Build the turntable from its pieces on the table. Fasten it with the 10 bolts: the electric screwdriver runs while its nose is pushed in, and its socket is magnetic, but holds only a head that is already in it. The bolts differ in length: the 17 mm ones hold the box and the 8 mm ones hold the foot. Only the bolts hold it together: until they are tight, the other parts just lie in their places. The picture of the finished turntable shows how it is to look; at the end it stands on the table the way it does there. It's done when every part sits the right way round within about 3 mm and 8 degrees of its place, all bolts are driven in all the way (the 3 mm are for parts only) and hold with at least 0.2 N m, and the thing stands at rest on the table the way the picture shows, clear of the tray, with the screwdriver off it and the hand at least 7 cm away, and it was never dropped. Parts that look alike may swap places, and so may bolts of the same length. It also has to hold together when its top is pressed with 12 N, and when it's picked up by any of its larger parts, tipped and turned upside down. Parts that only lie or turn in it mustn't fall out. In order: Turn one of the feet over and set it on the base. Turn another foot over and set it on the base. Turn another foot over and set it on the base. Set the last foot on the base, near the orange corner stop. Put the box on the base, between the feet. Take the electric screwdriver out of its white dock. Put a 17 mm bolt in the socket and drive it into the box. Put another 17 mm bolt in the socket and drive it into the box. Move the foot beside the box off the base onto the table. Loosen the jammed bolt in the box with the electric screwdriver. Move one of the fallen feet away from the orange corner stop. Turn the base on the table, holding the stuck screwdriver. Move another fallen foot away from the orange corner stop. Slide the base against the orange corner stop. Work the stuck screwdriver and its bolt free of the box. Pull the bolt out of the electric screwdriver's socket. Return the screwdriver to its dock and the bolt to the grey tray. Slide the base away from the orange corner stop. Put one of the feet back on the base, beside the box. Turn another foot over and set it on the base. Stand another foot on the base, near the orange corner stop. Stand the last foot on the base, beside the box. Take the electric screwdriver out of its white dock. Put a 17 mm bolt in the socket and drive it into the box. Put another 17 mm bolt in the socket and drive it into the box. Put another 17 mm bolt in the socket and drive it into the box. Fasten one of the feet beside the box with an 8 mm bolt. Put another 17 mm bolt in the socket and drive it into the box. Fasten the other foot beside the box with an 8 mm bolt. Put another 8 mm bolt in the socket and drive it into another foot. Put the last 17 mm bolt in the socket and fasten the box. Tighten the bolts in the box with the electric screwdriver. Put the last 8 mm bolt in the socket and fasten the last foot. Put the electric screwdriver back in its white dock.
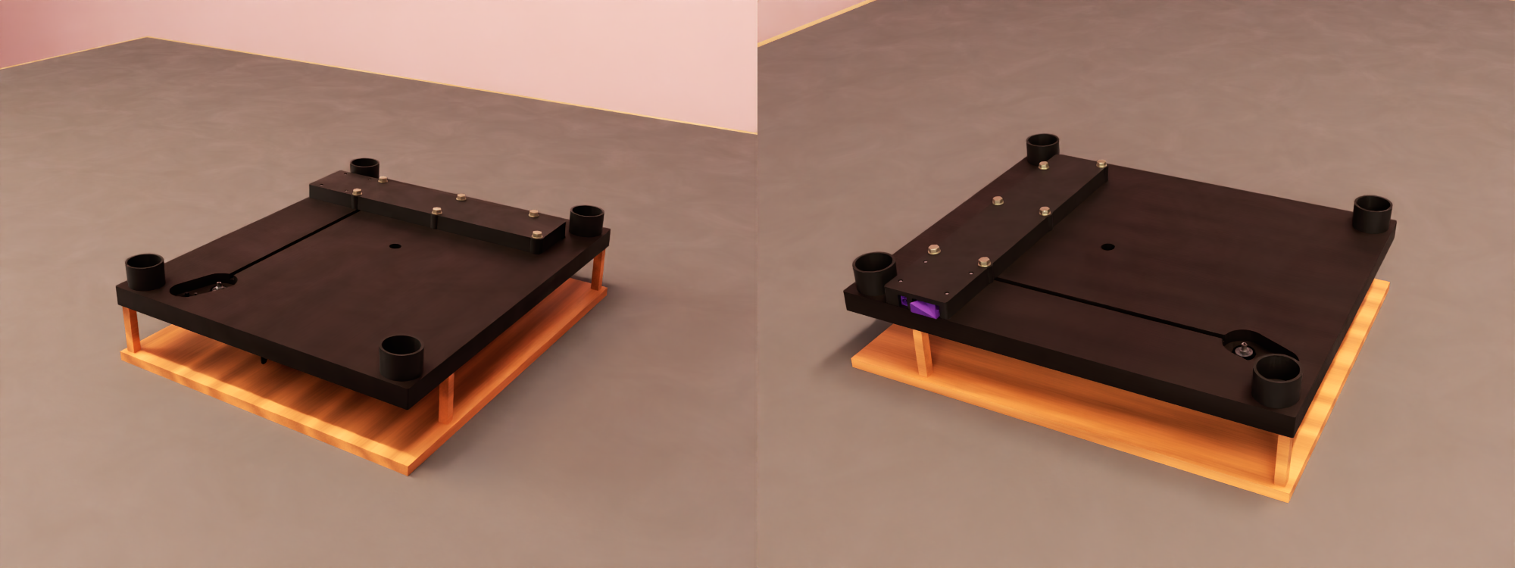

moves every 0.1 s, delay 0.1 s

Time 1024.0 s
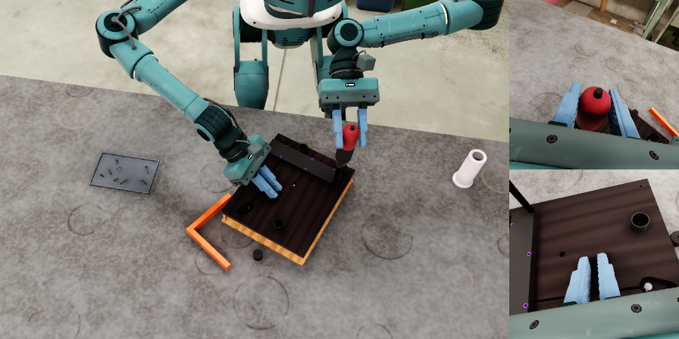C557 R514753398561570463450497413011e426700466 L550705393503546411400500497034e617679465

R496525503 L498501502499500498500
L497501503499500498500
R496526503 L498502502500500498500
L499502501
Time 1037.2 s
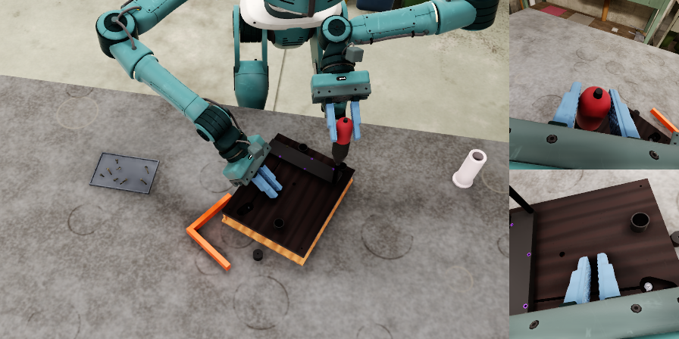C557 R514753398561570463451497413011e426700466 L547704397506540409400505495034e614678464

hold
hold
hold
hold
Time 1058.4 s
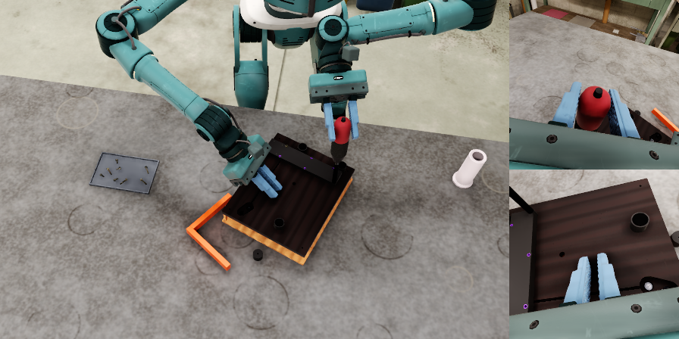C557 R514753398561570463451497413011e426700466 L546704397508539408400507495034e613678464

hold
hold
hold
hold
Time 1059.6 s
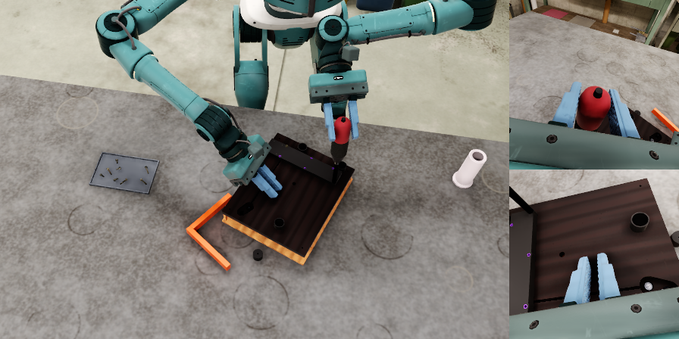C557 R514753398561570463451497413011e426700466 L546704398508539408400507495034e613678464

hold
hold
hold
hold
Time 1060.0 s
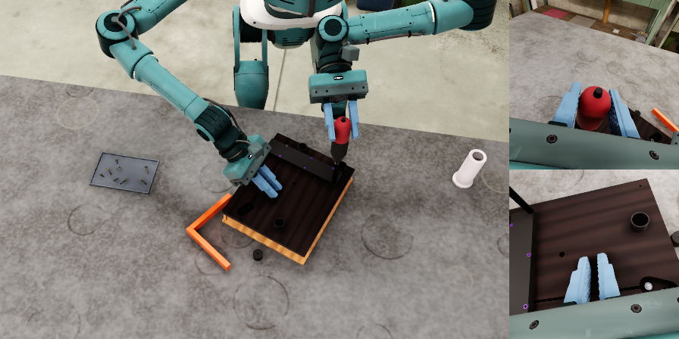C557 R514753398561570463451497413011e426700466 L546704398508539408400507495034e613678464

hold
hold
hold
hold
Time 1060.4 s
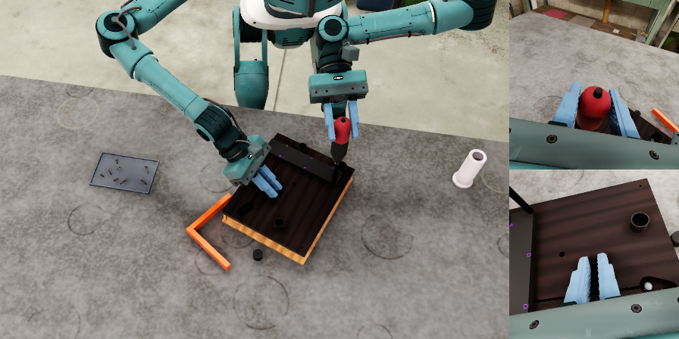C557 R514753398561570463451497413011e426700466 L546704397508539408400507495034e613678464

hold
hold
hold
hold
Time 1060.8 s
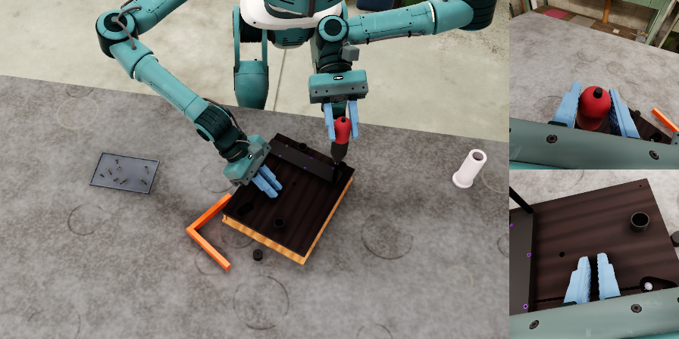C557 R514753398561570463451497413011e426700466 L546704397508539408400507495034e613678464

hold
hold
hold
hold
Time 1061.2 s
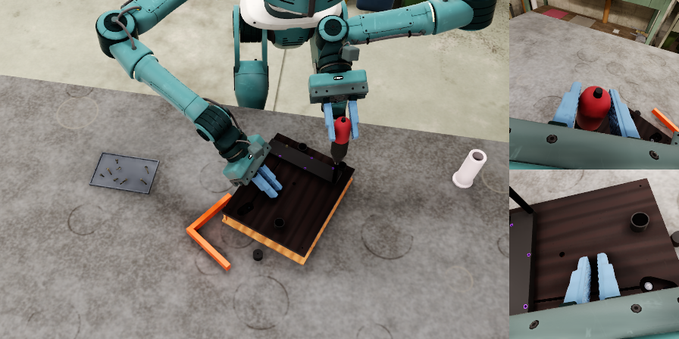C557 R514753398561570463451497413011e426700466 L546704397508539408400508495034e613678464

hold
hold
hold
hold
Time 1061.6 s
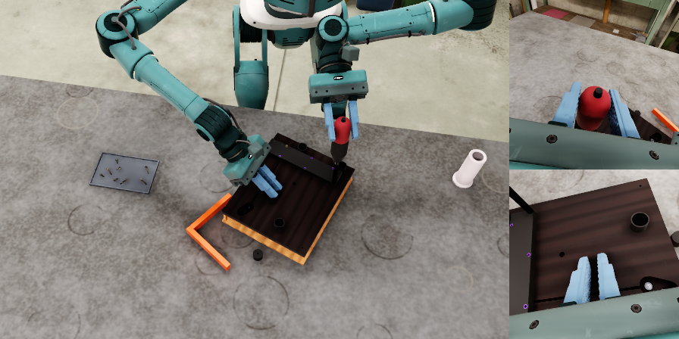C557 R514753398561570463451497413011e426700466 L546704397508539408400507495034e613678464

hold
hold
hold
hold
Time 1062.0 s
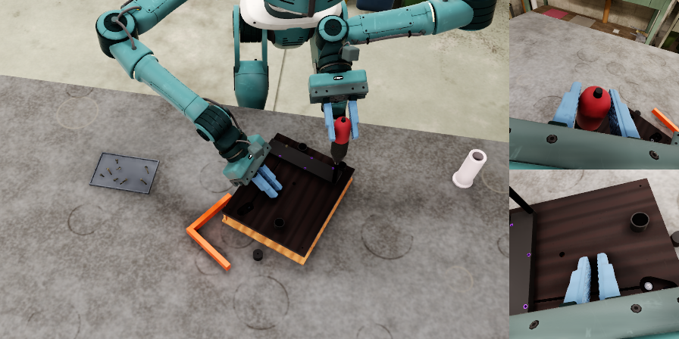C557 R514753398561570463451497413011e426700466 L546704397508539408400508495034e613678464

hold
hold
hold
hold
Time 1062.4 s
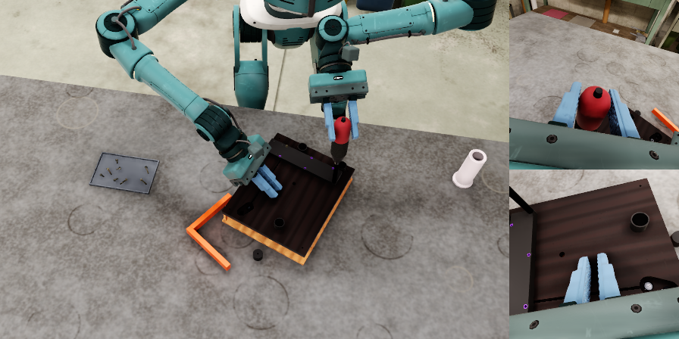C557 R514753398561570463451497413011e426700466 L546704397508539408400508495034e613678464

hold
hold
hold
hold
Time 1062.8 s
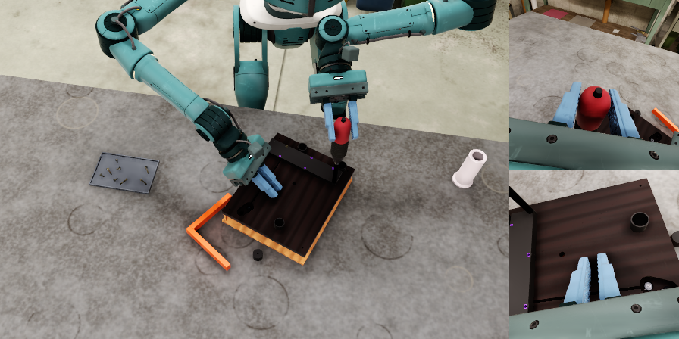C557 R514753398561570463451497413011e426700466 L546704397508539408400508495034e613678464

hold
hold
hold
hold
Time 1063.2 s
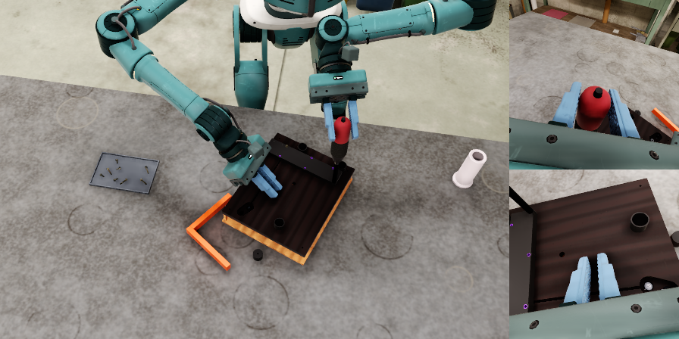C557 R514753398561570463451497413011e426700466 L546704398508539408400508495034e613678464

hold
hold
hold
hold
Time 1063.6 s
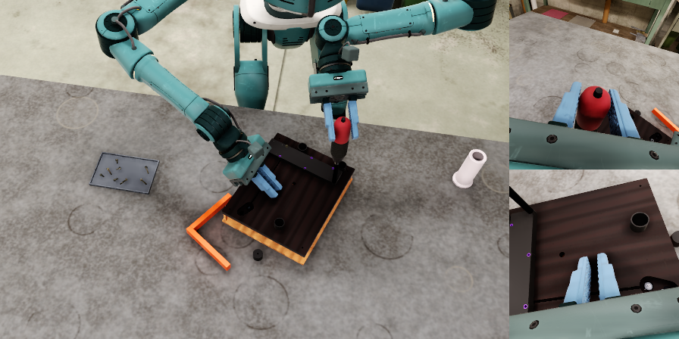C557 R514753398561570463451497413011e426700466 L546704397508539408400508495034e613678464

hold
hold
hold
hold
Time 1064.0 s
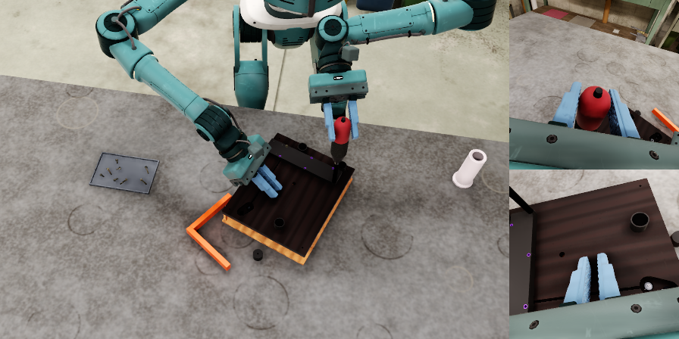C557 R514753398561570463451497413011e426700466 L546704397508539408400508495034e613678464

hold
hold
hold
hold
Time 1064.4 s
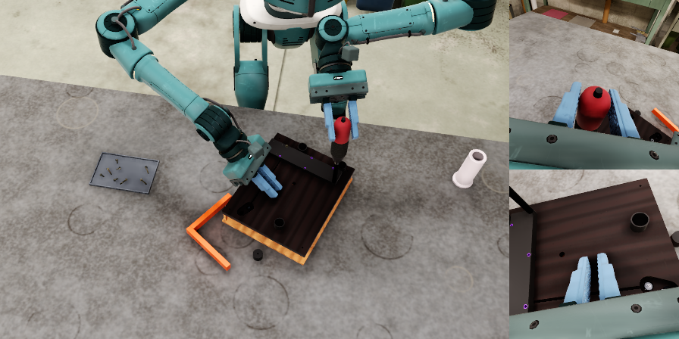C557 R514753398561570463451497413011e426700466 L546704397508539408400508495034e613678464

hold
hold
hold
hold
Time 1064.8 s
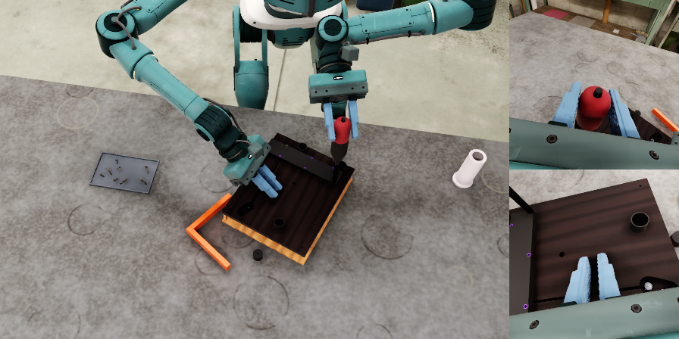C557 R514753398561570463451497413011e426700466 L546704397508539408400508495034e613678464

hold
hold
hold
hold
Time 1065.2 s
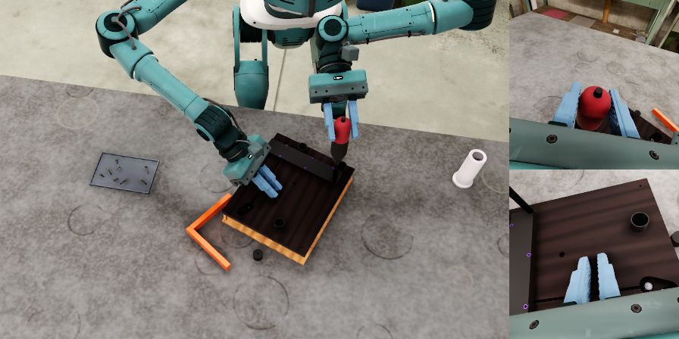C557 R514753398561570463451497413011e426700466 L546704398508539408400508495034e613678464

hold
hold
hold
hold
